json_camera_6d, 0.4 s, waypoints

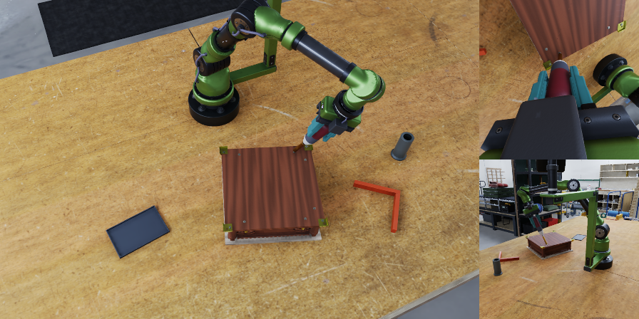R 204 -69 1119, -32 40 85, -94 -26 -23, 33. Camera 1097, 1 -58 -81
{"arm": {"position": [0.204, -0.069, 1.119], "rotation": [-0.130, 0.876, -0.464, -0.937, -0.262, -0.231], "gripper": 0.033}}

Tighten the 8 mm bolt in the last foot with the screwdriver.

{"arm": {"position": [0.198, -0.087, 1.095], "rotation": [-0.120, 0.816, -0.565, -0.975, -0.203, -0.087], "gripper": 0.023}}
